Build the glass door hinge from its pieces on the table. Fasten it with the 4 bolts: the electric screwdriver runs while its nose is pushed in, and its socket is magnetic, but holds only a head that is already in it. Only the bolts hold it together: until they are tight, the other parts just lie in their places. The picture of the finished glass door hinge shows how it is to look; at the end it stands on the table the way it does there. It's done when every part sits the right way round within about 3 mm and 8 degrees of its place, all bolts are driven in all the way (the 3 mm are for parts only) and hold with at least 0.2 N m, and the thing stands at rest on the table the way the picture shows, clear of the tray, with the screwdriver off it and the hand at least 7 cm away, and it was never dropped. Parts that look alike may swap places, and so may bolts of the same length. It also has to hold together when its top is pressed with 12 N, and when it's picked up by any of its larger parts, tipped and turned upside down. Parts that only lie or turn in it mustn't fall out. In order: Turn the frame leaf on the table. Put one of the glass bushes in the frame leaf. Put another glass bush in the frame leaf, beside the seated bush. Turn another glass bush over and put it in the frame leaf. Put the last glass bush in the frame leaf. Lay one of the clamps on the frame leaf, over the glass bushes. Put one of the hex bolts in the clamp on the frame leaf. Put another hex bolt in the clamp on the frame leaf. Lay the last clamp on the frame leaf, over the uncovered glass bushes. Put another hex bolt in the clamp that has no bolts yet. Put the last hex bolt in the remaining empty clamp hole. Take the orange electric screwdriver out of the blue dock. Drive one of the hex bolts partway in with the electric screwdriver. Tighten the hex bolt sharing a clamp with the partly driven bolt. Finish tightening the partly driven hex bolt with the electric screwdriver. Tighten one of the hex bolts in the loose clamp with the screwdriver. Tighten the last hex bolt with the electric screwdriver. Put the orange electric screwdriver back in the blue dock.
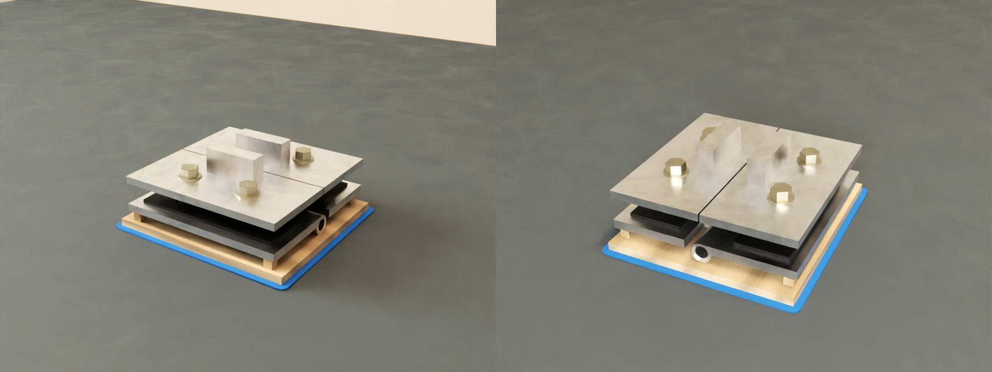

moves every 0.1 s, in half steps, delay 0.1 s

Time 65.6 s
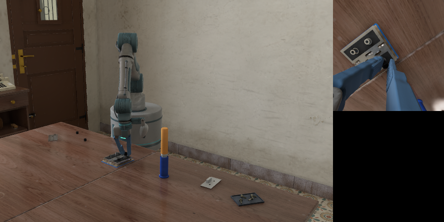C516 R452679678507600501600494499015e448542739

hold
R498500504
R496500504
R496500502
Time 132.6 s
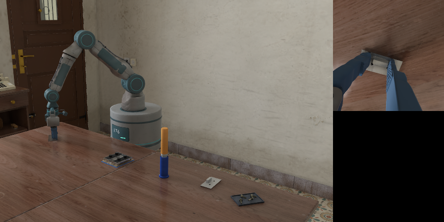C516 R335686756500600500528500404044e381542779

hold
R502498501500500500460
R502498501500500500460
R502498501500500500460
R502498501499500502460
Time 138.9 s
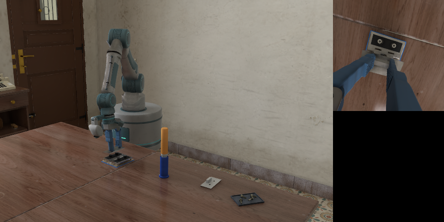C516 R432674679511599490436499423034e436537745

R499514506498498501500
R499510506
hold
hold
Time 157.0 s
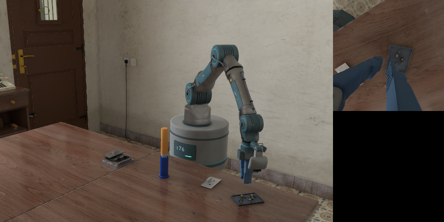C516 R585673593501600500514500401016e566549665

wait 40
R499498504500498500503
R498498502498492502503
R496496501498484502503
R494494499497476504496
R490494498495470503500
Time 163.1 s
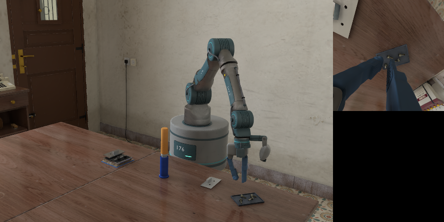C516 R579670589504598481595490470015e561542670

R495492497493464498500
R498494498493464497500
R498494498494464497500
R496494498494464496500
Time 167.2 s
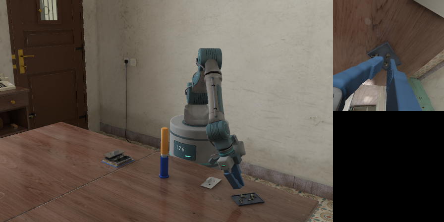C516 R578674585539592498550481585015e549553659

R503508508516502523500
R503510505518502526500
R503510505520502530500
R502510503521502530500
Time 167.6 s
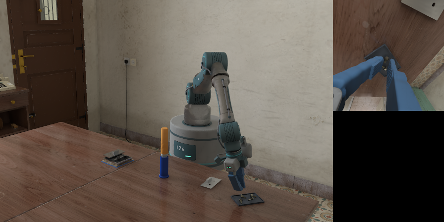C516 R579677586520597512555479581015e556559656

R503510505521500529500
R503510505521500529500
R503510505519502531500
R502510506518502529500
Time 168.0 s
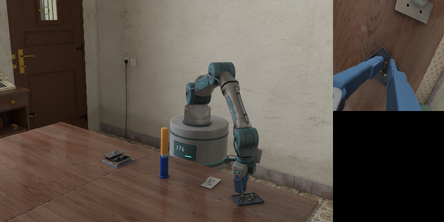C516 R580679586502597525559479578015e562567652

R503510508518500524500
R501510509513500518500
R501510509509500513500
R499510508
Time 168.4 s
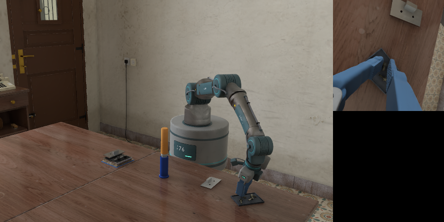C516 R580682587486592536564481575015e568582648

R496512508
R496506508
R498504507
R499502506
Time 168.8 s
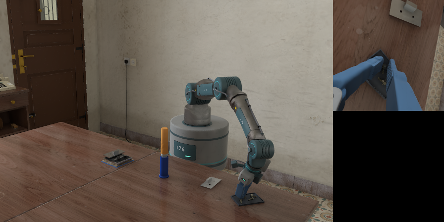C516 R580684588485592537564481575015e569583648

R498500504
R498500504
R499500506500500500495
R499500506
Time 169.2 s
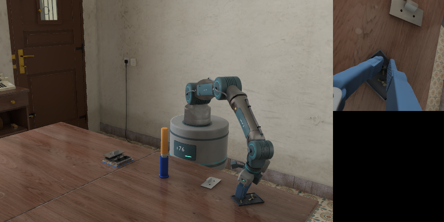C516 R580685589485592537564481575015e568583648

hold
hold
R500498503500502500500
R500496503500506500500
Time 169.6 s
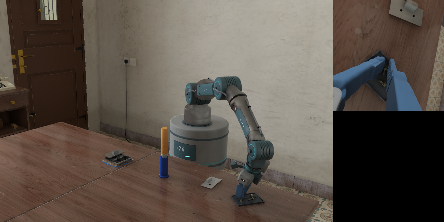C516 R580686589485592537564480574011e568583648

R500496500500512500500
R504496499500520500500
R507496499500528500500
R508496501499532498500
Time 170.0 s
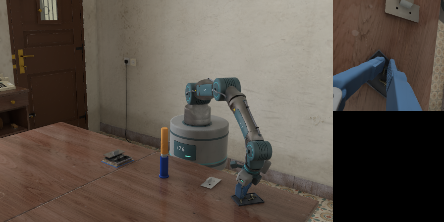C516 R580685588490592539574480565011e567584647

R507496501499534499500
R506496500500534500500
R506498499500536500500
R507498500500536500500
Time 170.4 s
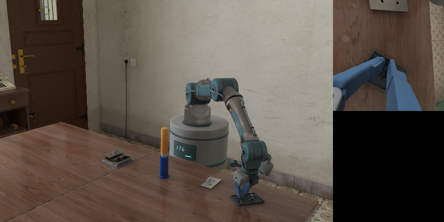C516 R582685588499592540586480547011e565584647

R507496500498534499500
R507496499500532500500
R505496498500528500500
R504496499498520499500
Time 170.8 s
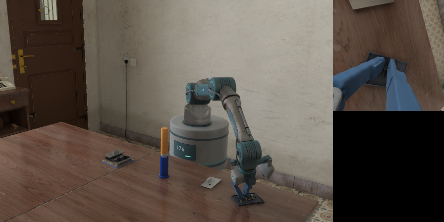C516 R583685587509592539595481524011e562583646

R503496503498512499506
R501494502500506500500
R500496502
hold
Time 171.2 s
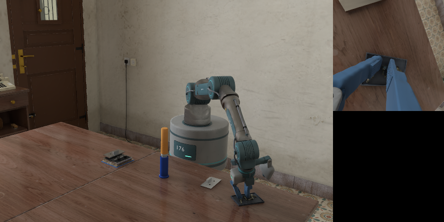C516 R584685587512592538597481516017e561582647

R501498504498500500500
R501496502495500497500
R504498501491500494500
R502500500486502490500
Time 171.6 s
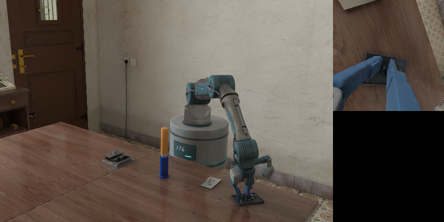C516 R584685587514592536596479516017e561581647

R502500500480502489500
R502498500477502486500
R502500500475502484500
R500500502475502484500
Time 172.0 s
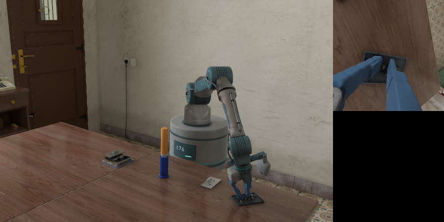C516 R585686586523595522595473519017e559572650

R500498502479502486500
R500496500485500492500
R500496500491500496500
R500496500495500497500
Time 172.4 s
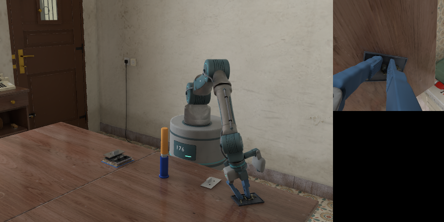C516 R585686586530595509592468522017e556564653

hold
hold
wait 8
R499498504500500500497
R499500504500498500500
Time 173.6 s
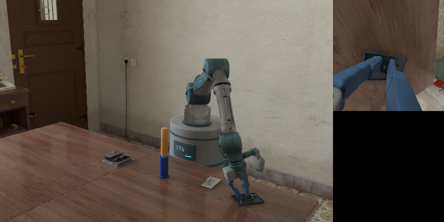C516 R585686586532595508592467522017e556563653

R497502503500496500500
R497504503
R498502501
R499504502
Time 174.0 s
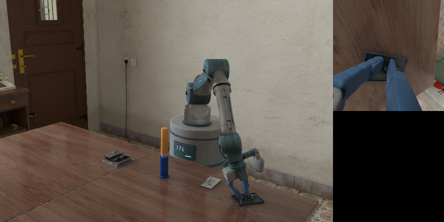C516 R584687586531595509591467524014e555564653

hold
R499504502499500502495
hold
hold
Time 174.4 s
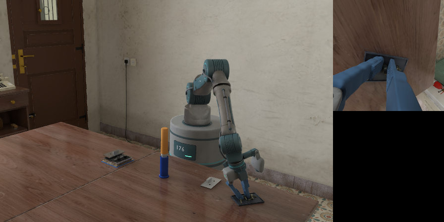C516 R584687586531595509591467524014e556564653

R499504502498500499492
R499504502498500499504
hold
hold
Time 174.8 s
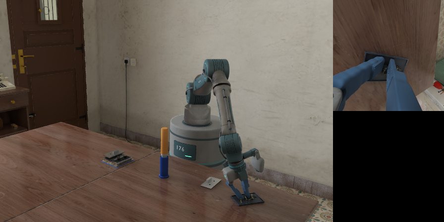C516 R584687586532595509591467524012e555564653

hold
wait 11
R499498502
R499492502
R499476502
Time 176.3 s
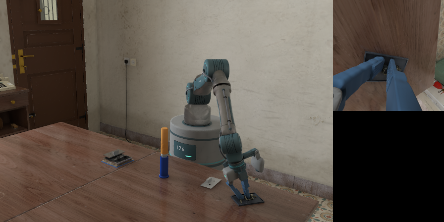C516 R584687586531595508591468524013e555564653

R499456504500502500500
R480442507506508502500
R454436509510516503500
R429440514514522501500
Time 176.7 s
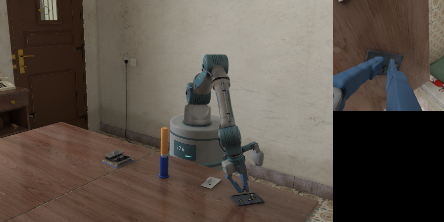C516 R581678587531595509593468520013e555559656

R414446520518524502500
R406456520520526501500
R404462518520528502500
R401466521520530501500
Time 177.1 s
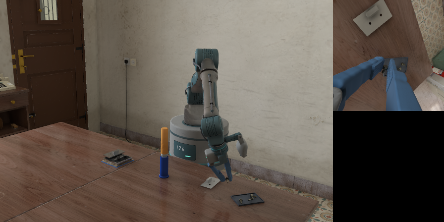C516 R563668590533593515594467498013e545553659

R402468524520530500500
R405472528520530497500
R411478531520532496500
R414480533520532497500
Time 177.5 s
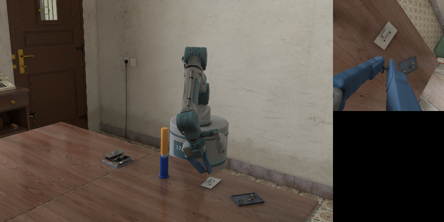C516 R540661596539590520589468468013e530552661

R415478533519530495500
R417476536519530494500
R419476541521530492500
R422478541519530489500
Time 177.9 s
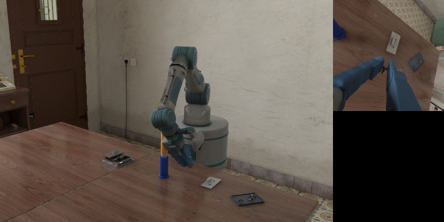C516 R522657603548585523578471444013e518551665

R423482539517532489500
R425484542517532490500
R427484542517530489500
R426486541516530488500
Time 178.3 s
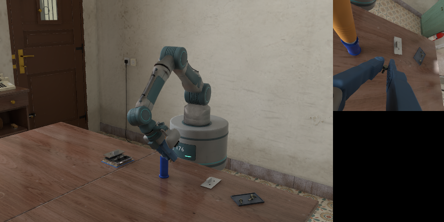C516 R506654611560577520559473424013e505553669

R424490544515530487500
R428492547514532486500
R433494550514532485500
R433494551513530484500
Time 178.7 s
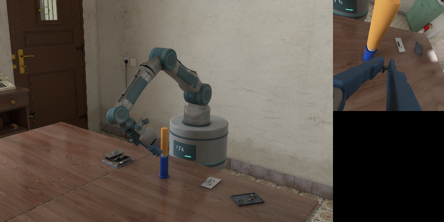C516 R492653620570570513540477411013e496554674

R429494552512530484500
R429494553511532483500
R432496554510532482500
R435498556508530482500
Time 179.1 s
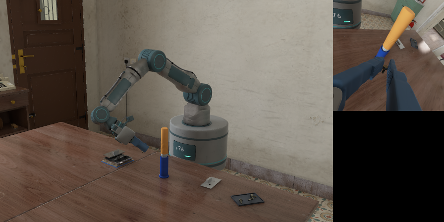C516 R475652632581558499512481402013e480558685

R432500555507530481500
R432498556506532481500
R433498559506532483500
R436502563505532483500
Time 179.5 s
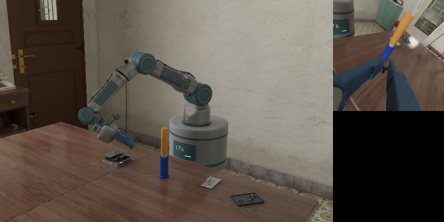C516 R460652645586547481486486402013e468563696

R434506569504532482500
R435508574501530480500
R437508576499530482500
R439514576500530484500
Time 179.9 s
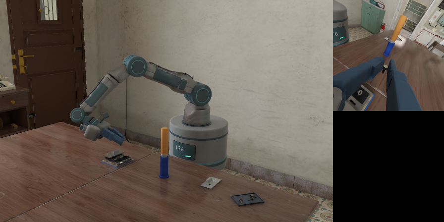C516 R447654658586536464465491407013e460567706

R439520576500530484500
R443526571498526484500
R449532565498524486500
R467538543498518490500
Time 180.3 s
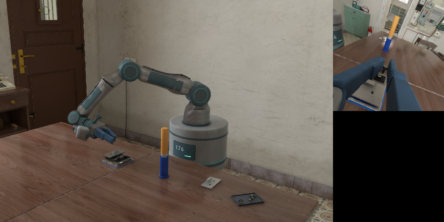C516 R434659674580526446446496416013e452576721

R487542519500510496500
R499540503499504498500
R502532499
R503520501
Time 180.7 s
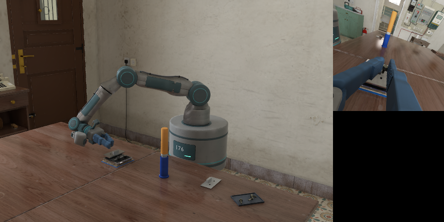C516 R431668678577522441440497420013e448585727

R503506501501500502500
R503498501
hold
hold
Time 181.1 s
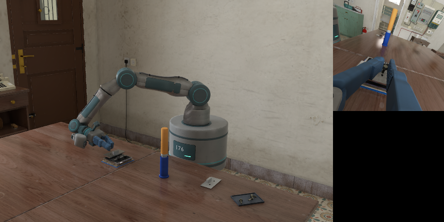C516 R430670678577523441440497420013e447588727

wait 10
R502500499
R503506498497502502500
R506510499495502503500
R506510499495500503500
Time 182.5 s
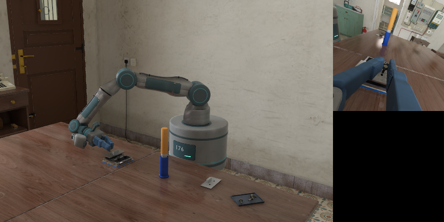C516 R430671678577522440439496421013e447588727

R505508498495500504500
hold
hold
hold
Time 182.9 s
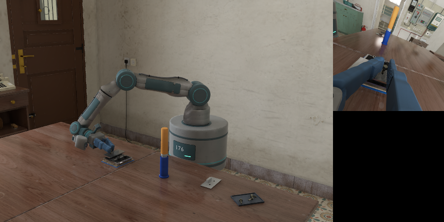C516 R431673677576522439439492421013e447589727

R503498501
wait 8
R500496500
hold
hold
R503496501
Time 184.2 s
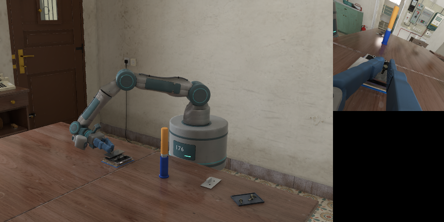C516 R431673677576522439439492421013e447589727

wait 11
R502498499
R502500499
hold
R504500501
hold
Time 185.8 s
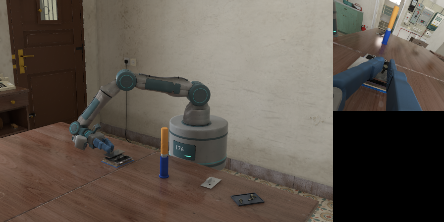C516 R431673677576522439439492421013e447590727

R503500501
hold
hold
hold
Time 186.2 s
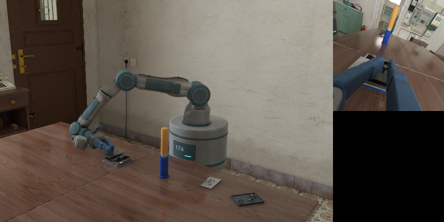C516 R431673677576522439439492421013e447590727

R502498499
hold
hold
R503498501
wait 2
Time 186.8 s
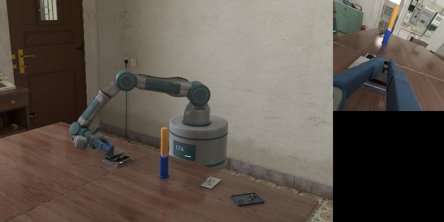C516 R431674677576522439439492421013e447590727

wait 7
R503498501
R501500502
hold
R501500502
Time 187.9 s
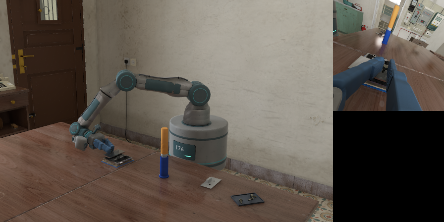C516 R431674677576522439439492421013e447590727

hold
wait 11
R503498501500500500514
R503498501500500500504
R503494501
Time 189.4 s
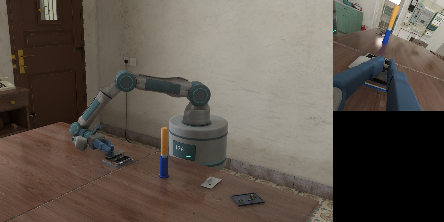C516 R431674677576522439439492421013e446591727

R502484499
R498476501
R490468508
R481462517
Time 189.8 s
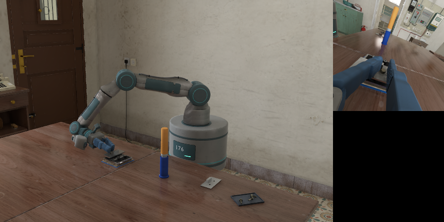C516 R430672677576522439439493421017e447589727

R479464520
R485474518
R495486510
hold
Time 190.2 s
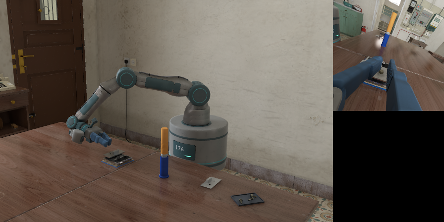C516 R426665681576522439439492421017e447587730

hold
hold
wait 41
R502496499500500500503
R506498487501498502500
